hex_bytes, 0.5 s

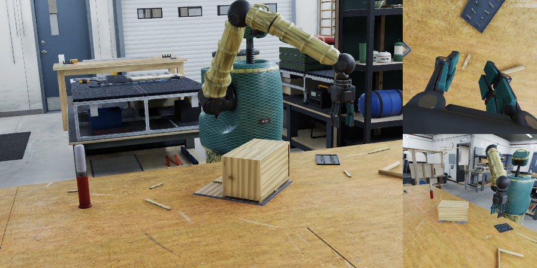R 549 421 1932, 0 100 0, 99 0 15, 50. Base. Camera 626, -1 22 97, 100 5 0

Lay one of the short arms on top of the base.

5AC823C9A8157F193CA3D800800800
